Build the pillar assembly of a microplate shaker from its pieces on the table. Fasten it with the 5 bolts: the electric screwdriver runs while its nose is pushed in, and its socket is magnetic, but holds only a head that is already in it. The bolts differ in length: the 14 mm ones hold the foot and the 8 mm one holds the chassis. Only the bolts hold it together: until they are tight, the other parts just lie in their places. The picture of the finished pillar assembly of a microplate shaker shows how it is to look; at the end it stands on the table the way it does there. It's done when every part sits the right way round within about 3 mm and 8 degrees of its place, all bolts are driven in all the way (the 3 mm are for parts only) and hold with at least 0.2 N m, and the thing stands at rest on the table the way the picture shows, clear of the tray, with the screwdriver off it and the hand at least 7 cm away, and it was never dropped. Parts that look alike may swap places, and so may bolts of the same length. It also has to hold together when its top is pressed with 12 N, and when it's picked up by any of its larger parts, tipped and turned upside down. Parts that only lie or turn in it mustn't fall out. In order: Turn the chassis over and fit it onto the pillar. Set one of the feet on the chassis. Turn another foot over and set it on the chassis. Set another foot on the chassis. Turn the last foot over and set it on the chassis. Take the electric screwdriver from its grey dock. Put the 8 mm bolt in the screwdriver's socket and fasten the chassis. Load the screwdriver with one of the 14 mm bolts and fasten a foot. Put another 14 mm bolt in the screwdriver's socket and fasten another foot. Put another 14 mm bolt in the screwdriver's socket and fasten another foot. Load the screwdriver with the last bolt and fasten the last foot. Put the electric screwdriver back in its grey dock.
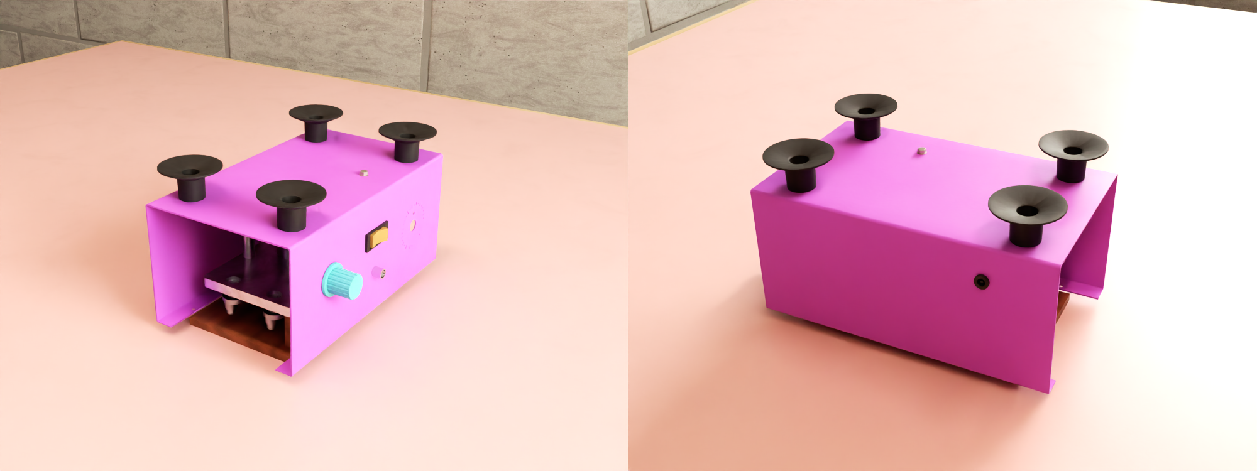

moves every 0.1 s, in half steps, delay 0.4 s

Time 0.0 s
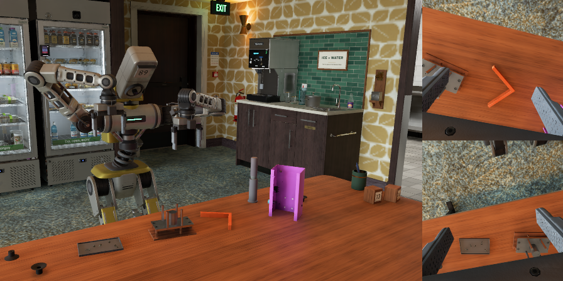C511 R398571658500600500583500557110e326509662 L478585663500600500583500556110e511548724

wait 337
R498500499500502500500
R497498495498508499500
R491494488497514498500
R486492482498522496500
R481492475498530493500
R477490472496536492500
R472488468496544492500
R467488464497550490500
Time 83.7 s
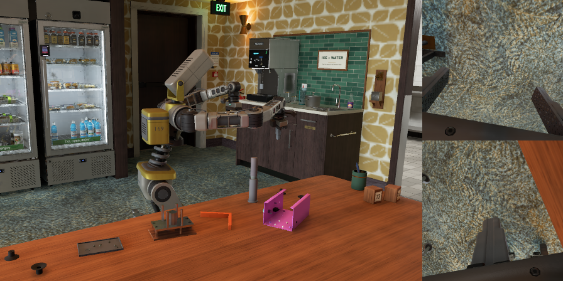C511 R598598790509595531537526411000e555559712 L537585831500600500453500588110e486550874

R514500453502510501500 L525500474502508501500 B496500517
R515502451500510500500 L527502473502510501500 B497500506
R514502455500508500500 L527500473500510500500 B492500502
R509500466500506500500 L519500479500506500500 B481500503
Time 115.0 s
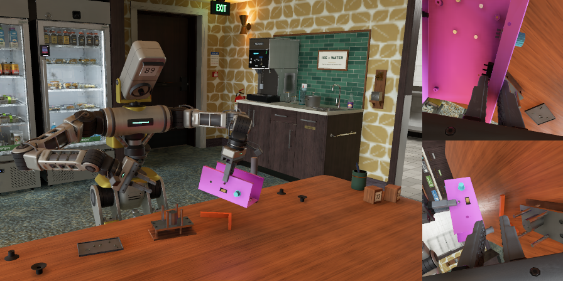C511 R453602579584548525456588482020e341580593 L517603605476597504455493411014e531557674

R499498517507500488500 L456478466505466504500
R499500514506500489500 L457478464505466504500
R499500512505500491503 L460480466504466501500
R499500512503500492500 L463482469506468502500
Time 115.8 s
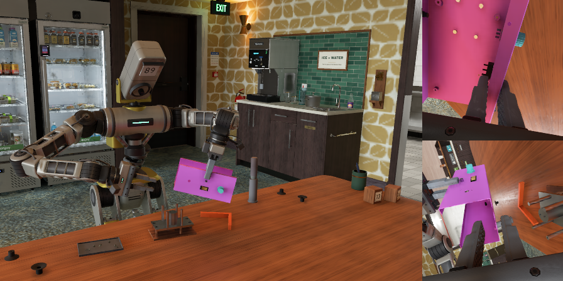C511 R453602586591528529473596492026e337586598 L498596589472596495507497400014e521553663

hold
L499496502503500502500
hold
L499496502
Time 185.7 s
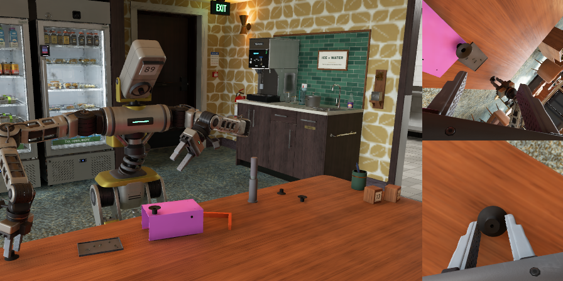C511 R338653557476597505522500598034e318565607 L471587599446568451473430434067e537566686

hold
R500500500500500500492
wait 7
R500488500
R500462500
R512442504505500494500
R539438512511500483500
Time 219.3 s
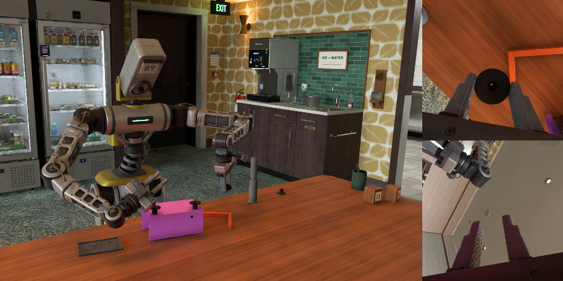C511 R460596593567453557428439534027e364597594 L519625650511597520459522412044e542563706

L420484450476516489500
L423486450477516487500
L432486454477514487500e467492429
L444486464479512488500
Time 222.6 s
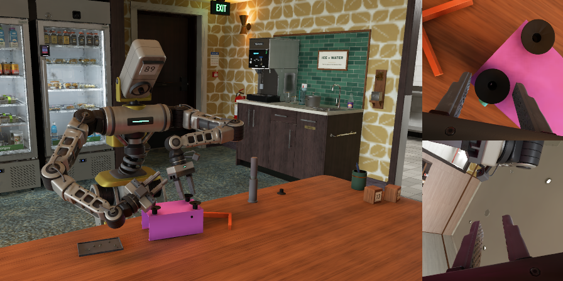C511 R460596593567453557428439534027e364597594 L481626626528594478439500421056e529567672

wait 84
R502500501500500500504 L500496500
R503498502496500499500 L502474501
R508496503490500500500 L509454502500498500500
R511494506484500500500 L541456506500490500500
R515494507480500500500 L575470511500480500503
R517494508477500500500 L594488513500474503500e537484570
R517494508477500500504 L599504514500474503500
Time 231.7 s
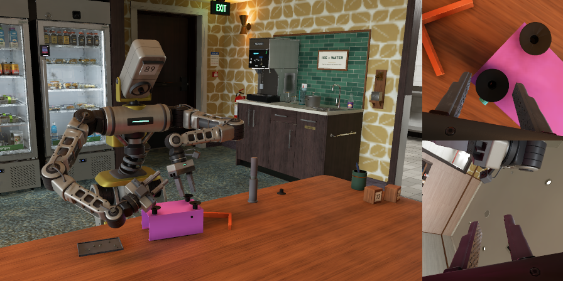C511 R461596594567454558428440536031e364597594 L482623626528594478439499421056e529566672

R515494510477502500500 L600512518499472502494
R518496509477502500503 L600514522499472502500
R518492509477500500500 L597512525499470502500
R518494509477500500500 L593514527499470502500
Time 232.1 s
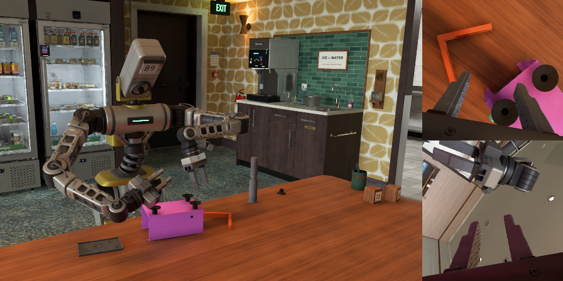C511 R464594595567463564428446544032e366594592 L498617628529594482451499413059e535562682

R519494508477500500500 L592514529500470500500
R519494508477500500505 L589514532500470500497
R519492508477500500500 L590514537499468502507
R518492509477500500500 L590514540499466502500e503494548
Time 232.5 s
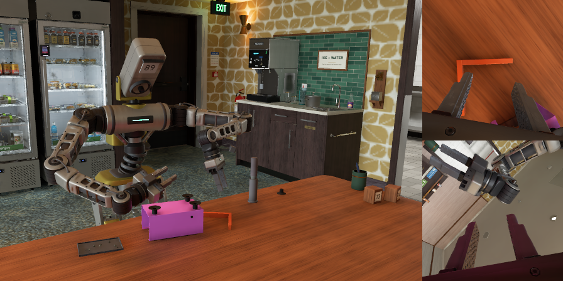C511 R468593597568474569428455553038e368590591 L519620633531594488471498404053e541562698

R519492508477500500500 L588514543499466502500
R519494508477500500504 L584514545500466503500
R521494509477500500500 L582512551500466503500
R520494510477500500503 L581510553499464502497
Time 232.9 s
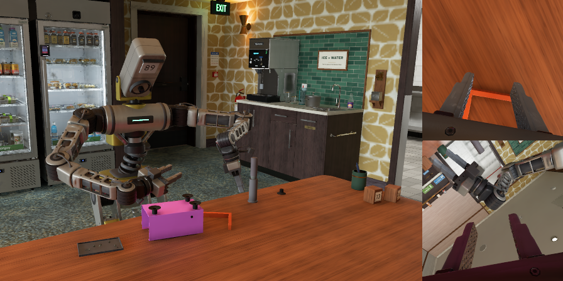C511 R472592599568486572428465560043e370586589 L539624640532595495494497400050e542563710

R518494509476500499500 L575512556499464502500
R519494508477500500500 L570516560499464502500
R521492506477502500500 L566514565499464502500
R522492507476502502505 L562512566499464502497
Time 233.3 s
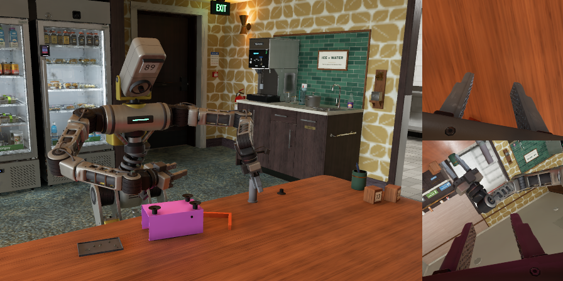C511 R476590601567499574428476565050e373582587 L557626650530595503520497402048e542562718

R521494509476500502500 L557512570499464502500
R522494507477500500500 L555514573500466503500
R522494507477500500500 L549514577500466503500
R521492509477500500505 L544514577499464502500
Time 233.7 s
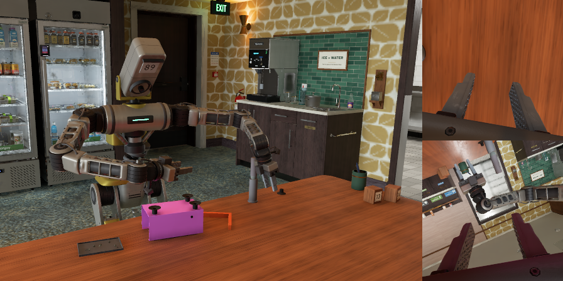C511 R480589602568510573428486568050e375577586 L570629661527596509543497410047e541562726

R521492509477500500500 L540516579499464502500
R524494508476500499500 L537516582499464502497
R525494507476500499500 L531516587500464503500
R522494507477500500504 L527516592500464503500
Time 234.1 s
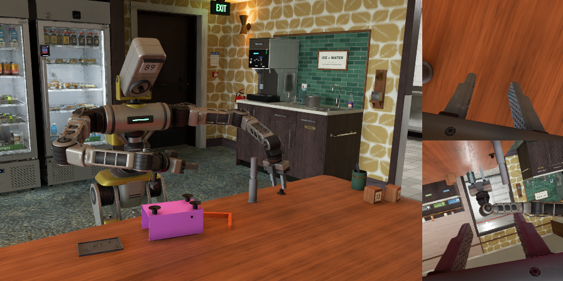C511 R485587604568524569428499570060e378572584 L584632679521596516567498426044e540562732

R521494509479500501500 L524516592499464502500
R521494509480500500500 L520514592499466502500
R518494506483500499500 L514512589500468503500
R513496505487502500500 L510508581500470503503
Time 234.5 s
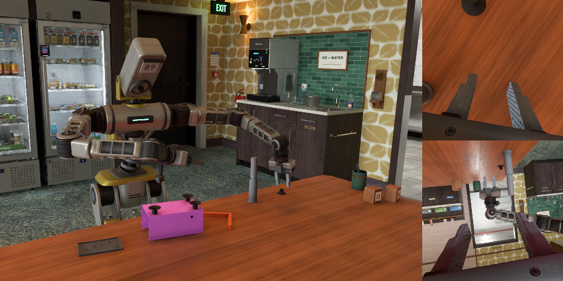C511 R490586606568536564428512569064e382566584 L591636697514597521585499447041e539562738

R509498505490502500500 L505506562500478500500
R506498502493500499505 L502506542500486500495
R503498500 L501504521
L501502508500498500500
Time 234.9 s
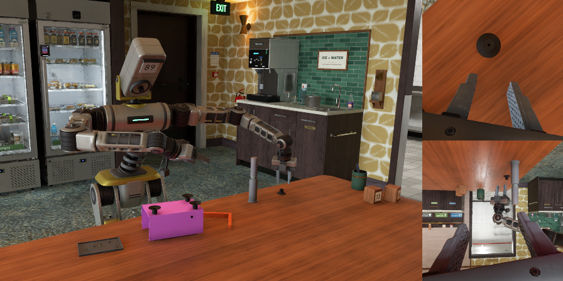C511 R495585607568544559429522566064e385561584 L595639717507597523595500470041e536561744

R500502500500500500497
R500500500
hold
hold
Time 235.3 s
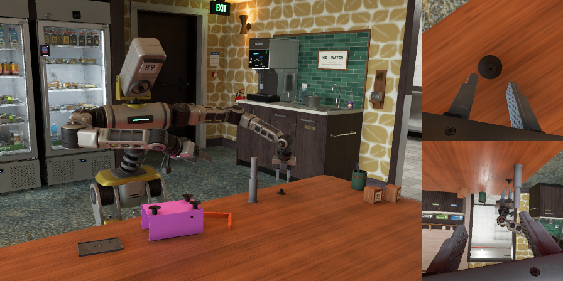C511 R496585608568547556429524566069e387559584 L596640725505597523598500479039e535560746

hold
hold
hold
hold
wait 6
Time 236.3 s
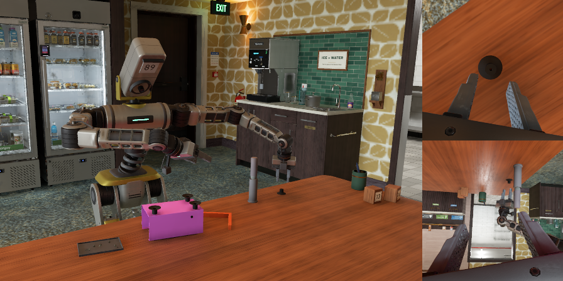C511 R496585608568547556429524566066e387559584 L596640725505597523598500479039e535560746

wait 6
L499508502500500500497
L498526506
L497544510
L499552514
L500546513
L501534508
L502520504500500500503
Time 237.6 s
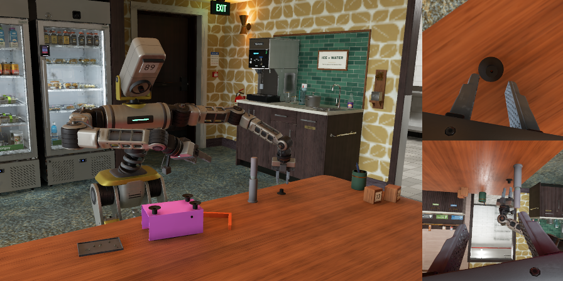C511 R496585608568547556429524566066e387559584 L595644726505597523598500479036e535560746

L502510501
hold
hold
L499498502500500500495
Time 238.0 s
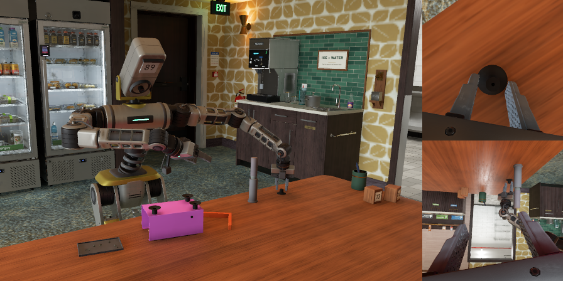C511 R496585608568547556429524566066e387559584 L595652728505597523598500479036e536563743

hold
L500500500
hold
hold
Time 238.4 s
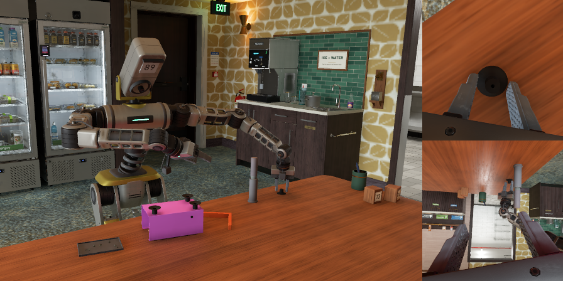C511 R496585608568547556429524566066e387559584 L595653728505597523598500479039e537564742

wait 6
L500500500500500500479
hold
hold
hold
L500500500500500500492
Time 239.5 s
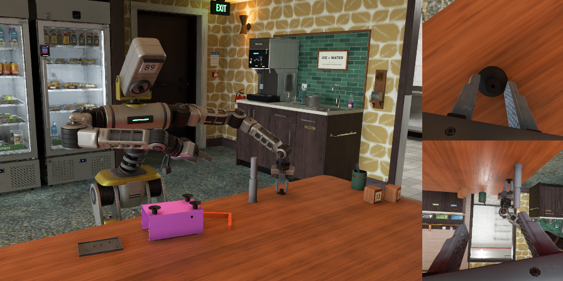C511 R496585608568547556429524566066e387559584 L595653728505597523598500479031e537564743

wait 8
L500484500
L498458499
L490440480496500505500
L480438451490498513500
L468448427484498520500
L462462412482498524500
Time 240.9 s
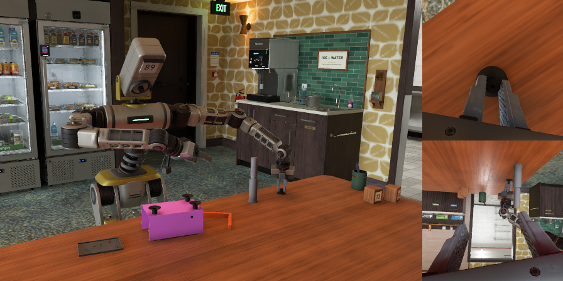C511 R496585608568547556429524566066e387559584 L595653728505597523598500479018e536563743

L460470405479498524500
L459470407477498526500
L456468410477498526500
L453468410477500526500
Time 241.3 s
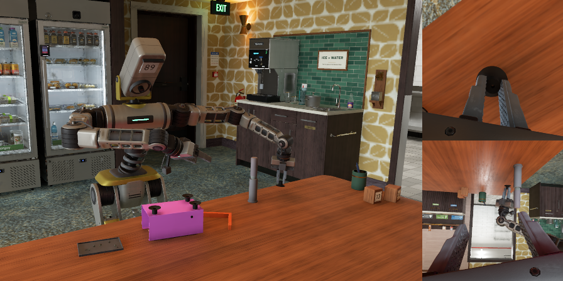C511 R496585608568547556429524566066e387559584 L592641721499598519598505480018e536560745

L451468411477500526500
L451468411476498527500
L449468412478498528500
L446470417478498528500
